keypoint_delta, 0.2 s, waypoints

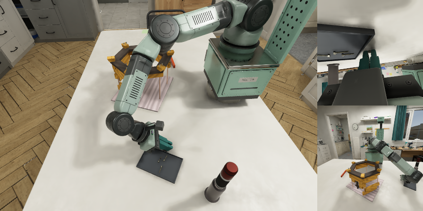R 32 566 331, 71 71 4, -6 0 100, 6. Camera 584, -1 72 70, 100 1 0

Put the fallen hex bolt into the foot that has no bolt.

R500501500500500506501500493
